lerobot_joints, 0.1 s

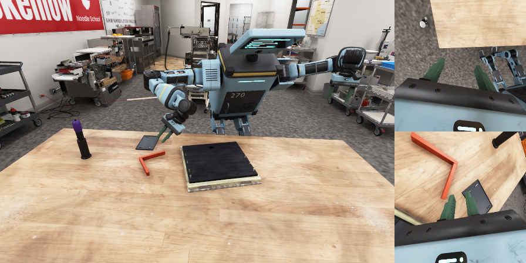R joints -40 97 58 121 -127 103 70, 395 -555 87, -1 -65 -76, -53 -64 55, 24. L joints 157 69 -104 111 -72 103 13, 440 371 257, 0 0 -100, -50 -86 0, 71. Torso joints 340. Base. Camera 1292 -552 594, -87 17 -47, 19 98 1
{"right_j1.pos": -40.3, "right_j2.pos": 97.0, "right_j3.pos": 58.3, "right_j4.pos": 120.8, "right_j5.pos": -126.7, "right_j6.pos": 103.0, "right_j7.pos": 70.3, "right_grip.pos": 22, "left_j1.pos": 156.6, "left_j2.pos": 68.8, "left_j3.pos": -104.4, "left_j4.pos": 111.1, "left_j5.pos": -71.8, "left_j6.pos": 102.6, "left_j7.pos": 12.6, "left_grip.pos": 65, "t1.pos": 339.6, "forward.pos": 0.0, "left.pos": 0.0, "turn_left.pos": 0.0}

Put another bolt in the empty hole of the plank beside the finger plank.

{"right_j1.pos": -40.6, "right_j2.pos": 95.6, "right_j3.pos": 57.8, "right_j4.pos": 119.9, "right_j5.pos": -127.4, "right_j6.pos": 103.5, "right_j7.pos": 85.2, "right_grip.pos": 22, "left_j1.pos": 156.6, "left_j2.pos": 68.8, "left_j3.pos": -104.4, "left_j4.pos": 111.1, "left_j5.pos": -71.8, "left_j6.pos": 102.6, "left_j7.pos": 12.6, "left_grip.pos": 65, "t1.pos": 339.6, "forward.pos": 0.0, "left.pos": -0.1, "turn_left.pos": 0.0}
